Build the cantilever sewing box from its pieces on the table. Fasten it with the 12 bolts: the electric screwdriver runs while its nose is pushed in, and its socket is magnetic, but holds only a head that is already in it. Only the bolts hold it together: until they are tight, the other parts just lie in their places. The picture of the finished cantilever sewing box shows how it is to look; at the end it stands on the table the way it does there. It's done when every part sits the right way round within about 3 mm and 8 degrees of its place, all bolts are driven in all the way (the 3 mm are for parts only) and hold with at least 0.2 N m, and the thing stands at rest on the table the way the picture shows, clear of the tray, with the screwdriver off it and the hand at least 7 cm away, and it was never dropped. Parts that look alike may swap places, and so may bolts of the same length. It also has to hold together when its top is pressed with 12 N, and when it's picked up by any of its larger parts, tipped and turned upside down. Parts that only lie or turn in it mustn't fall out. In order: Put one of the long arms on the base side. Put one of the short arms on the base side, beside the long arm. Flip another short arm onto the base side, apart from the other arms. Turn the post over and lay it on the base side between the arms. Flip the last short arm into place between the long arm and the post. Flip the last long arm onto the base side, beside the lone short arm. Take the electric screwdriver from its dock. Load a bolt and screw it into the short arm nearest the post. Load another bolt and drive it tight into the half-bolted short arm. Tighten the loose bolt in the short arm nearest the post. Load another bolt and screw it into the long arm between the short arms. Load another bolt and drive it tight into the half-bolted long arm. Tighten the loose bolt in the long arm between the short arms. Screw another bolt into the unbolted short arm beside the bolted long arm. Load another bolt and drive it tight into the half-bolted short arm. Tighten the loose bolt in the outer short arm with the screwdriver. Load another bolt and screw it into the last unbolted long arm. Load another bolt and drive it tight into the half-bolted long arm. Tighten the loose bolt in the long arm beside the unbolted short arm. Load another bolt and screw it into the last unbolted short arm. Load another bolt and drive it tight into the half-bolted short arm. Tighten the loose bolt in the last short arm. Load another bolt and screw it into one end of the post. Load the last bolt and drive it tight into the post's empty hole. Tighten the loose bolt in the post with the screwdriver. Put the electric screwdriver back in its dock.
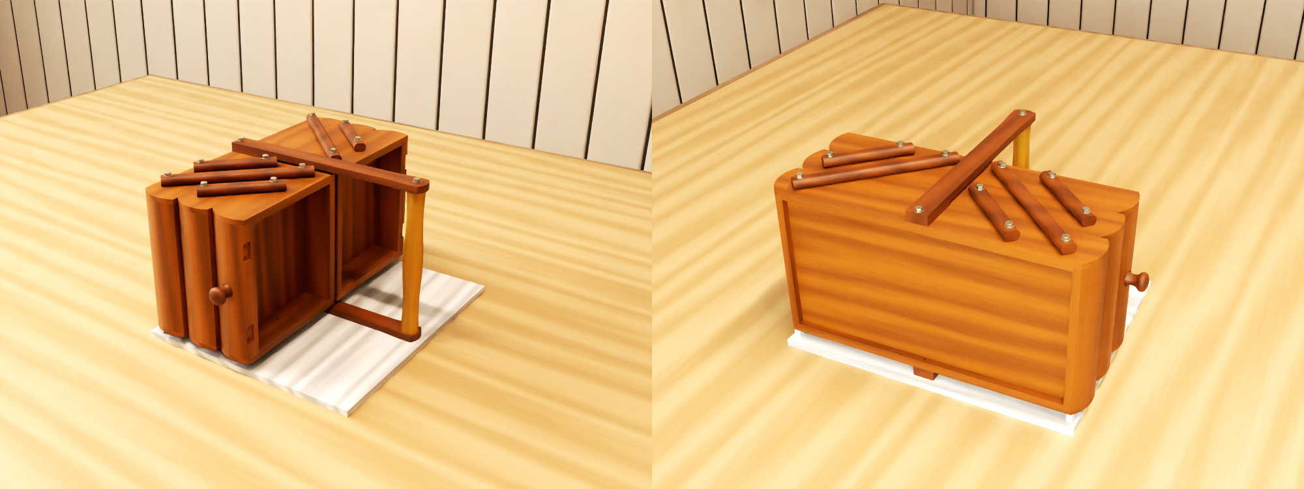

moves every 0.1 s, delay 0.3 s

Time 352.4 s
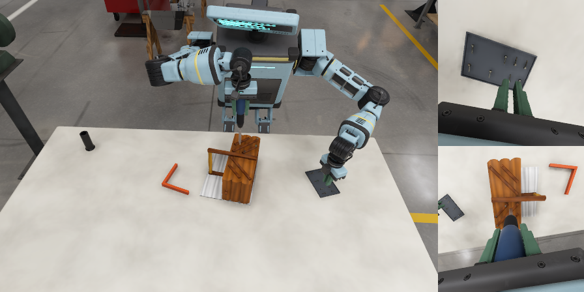C546 R515676467503600500400503505034e442642487 L612754444500600500535500406010e661688503

R500506501
R500502500
hold
hold
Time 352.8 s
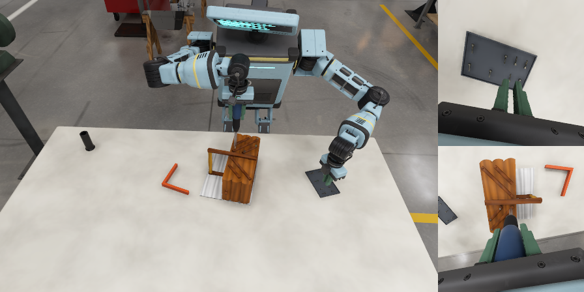C546 R512681467500600500400500505034e440643487 L612754444500600500535500406010e661688503

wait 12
R500500501
R500501502
R499503503
R499503503
R500503502
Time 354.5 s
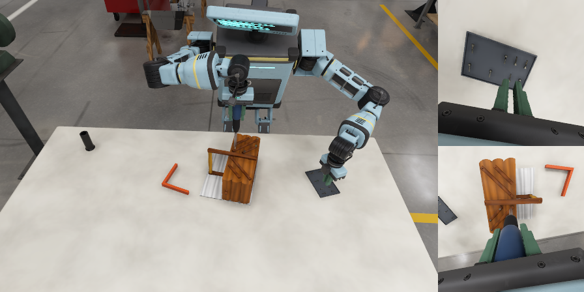C546 R513682467500600500400500505034e440644487 L612754444500600500534500406010e661688503

hold
R500501501
R500501500
R500501500
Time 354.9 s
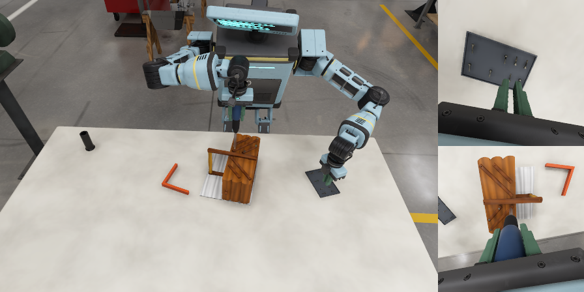C546 R512683468500600500400500505034e439645487 L612754444500600500534500406010e661688503

R500500500
R500500500
R500501500
R500501500
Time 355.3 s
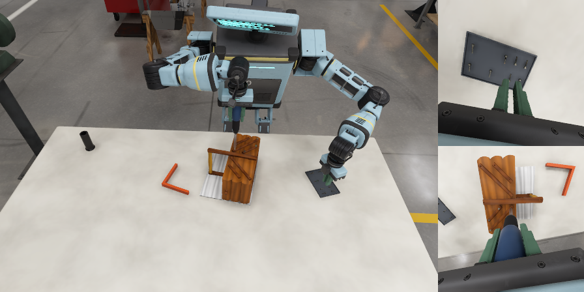C546 R512684468500600500400500505034e439645487 L612754444500600500534500406010e661688503

hold
R500501500
R500501500
R500502500
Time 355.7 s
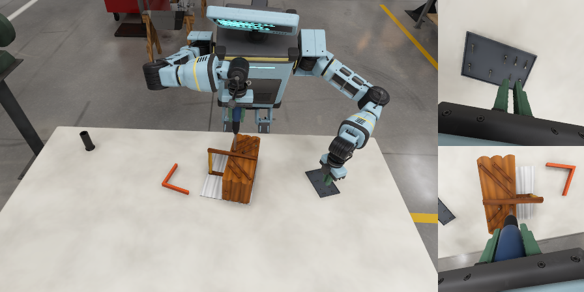C546 R512685468500600500400500505034e439646487 L612754444500600500534500406010e661688503

hold
R500501500
R500501500
R500501500
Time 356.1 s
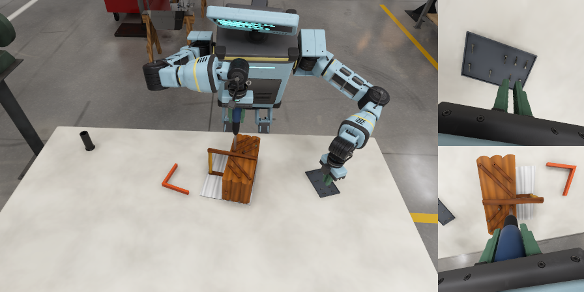C546 R512686468500600500400500505034e439646487 L612754444500600500534500406010e661688503

hold
R500500500
hold
hold
R500499500
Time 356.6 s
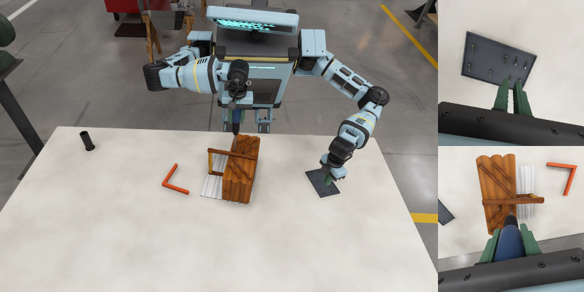C546 R512687468500600500400500505034e439647487 L612754444500600500534500406010e661688503

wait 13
R500500500
R499500499
R499501499
R500501500
R501500500
R502500500
hold
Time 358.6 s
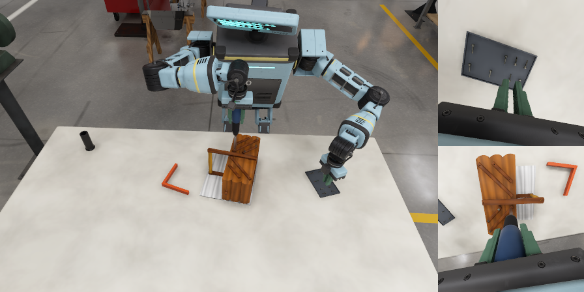C546 R512687468501600500400501505034e439647487 L612753444500600500534500406010e661688503

R500500501
R499500501
R498499501
hold
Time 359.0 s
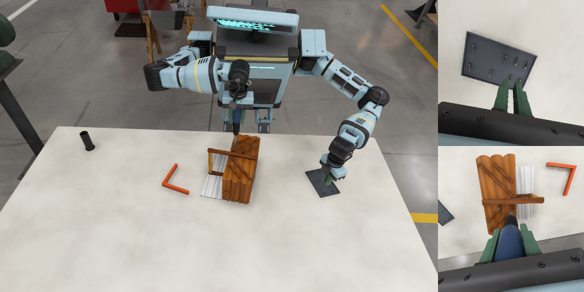C546 R513687468500600500400500505034e440647487 L612754444500600500534500406010e661688503

R500500500
hold
hold
R500500500
